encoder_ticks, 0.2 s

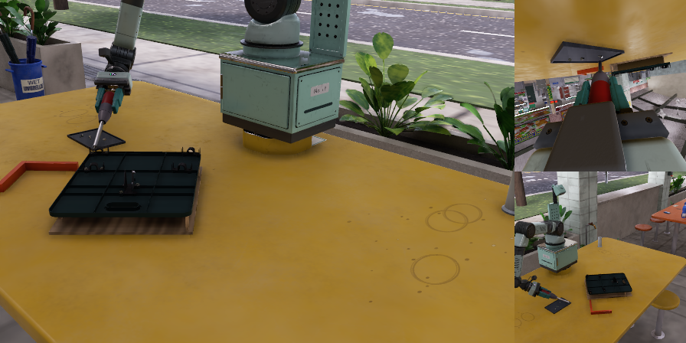R joints 72 69 -2 91 59 72 18, 286 -382 77, 66 58 -48, -66 75 0, 35. Camera 1030 854 479, -69 -61 -39, -67 74 2
2871,2832,2024,3086,2716,2866,2256,35

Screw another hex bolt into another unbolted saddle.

2868,2829,2026,3087,2716,2863,2254,25
